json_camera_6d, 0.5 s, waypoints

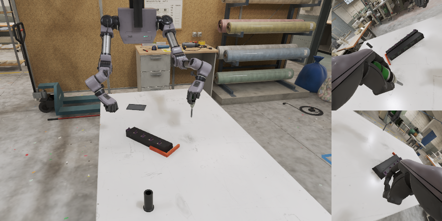R -348 16 1483, -2 89 45, 95 16 -28, 0, tips 15 41 108, 21 50 109, 5 44 70, -11 40 62, -27 38 56. L 168 -58 1470, -1 88 47, 59 -38 71, 29, tips 15 -20 124, 22 -64 125, 5 -64 124, -12 -43 56, -28 -40 51. Base. Camera 831, 2 -89 -45
{"right": {"position": [-0.348, 0.016, 1.483], "rotation": [0.323, -0.417, 0.850, 0.946, 0.159, -0.281], "gripper": 0.000, "thumb": [0.015, 0.041, 0.108], "index": [0.021, 0.050, 0.109], "middle": [0.005, 0.044, 0.070], "ring": [-0.011, 0.040, 0.062], "little": [-0.027, 0.038, 0.056]}, "left": {"position": [0.168, -0.058, 1.470], "rotation": [-0.805, -0.285, 0.521, 0.593, -0.376, 0.712], "gripper": 0.029, "thumb": [0.015, -0.020, 0.124], "index": [0.022, -0.064, 0.125], "middle": [0.005, -0.064, 0.124], "ring": [-0.012, -0.043, 0.056], "little": [-0.028, -0.040, 0.051]}, "base": [0.000, 0.000, 0.000]}

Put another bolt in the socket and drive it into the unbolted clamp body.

{"right": {"position": [-0.347, 0.016, 1.484], "rotation": [0.322, -0.418, 0.850, 0.947, 0.160, -0.280], "gripper": 0.000, "thumb": [0.016, 0.043, 0.107], "index": [0.021, 0.049, 0.108], "middle": [0.005, 0.044, 0.070], "ring": [-0.012, 0.040, 0.062], "little": [-0.027, 0.038, 0.056]}, "left": {"position": [0.169, -0.059, 1.471], "rotation": [-0.805, -0.282, 0.521, 0.593, -0.376, 0.712], "gripper": 0.014, "thumb": [0.019, -0.053, 0.114], "index": [0.021, -0.046, 0.118], "middle": [0.005, -0.047, 0.116], "ring": [-0.012, -0.043, 0.056], "little": [-0.027, -0.040, 0.051]}, "base": [-0.026, -0.033, -0.298]}
